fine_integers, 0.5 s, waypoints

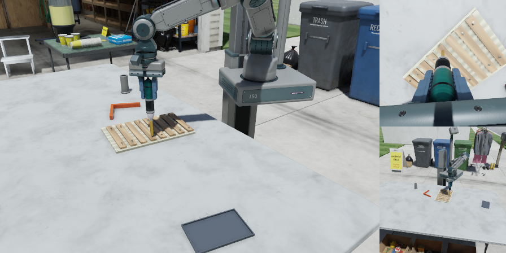R 296 -501 178, 0 1 -100, -36 -93 0, 30. Base. Camera 1304 -560 556, -88 17 -44, 20 98 0
29567,-50143,17829,-30844,5698,81,2960,0,0,0

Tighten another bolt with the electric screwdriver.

29519,-50213,17141,-30874,5705,41,0,-1,-2,1
